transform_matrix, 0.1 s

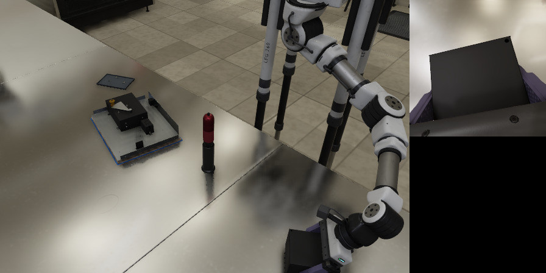R 768 281 43, 24 -56 -79, -92 -40 0, 102. Base. Camera 1323 340 856, -64 -42 -64, -55 83 0
matrix: 0.314 -0.918 0.242 0.768 -0.730 -0.396 -0.556 0.281 0.607 -0.002 -0.795 0.043; gripper: 0.102
base: 0.000 0.000 0.000

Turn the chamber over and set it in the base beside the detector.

matrix: 0.314 -0.918 0.241 0.768 -0.731 -0.396 -0.557 0.281 0.607 -0.002 -0.795 0.044; gripper: 0.092
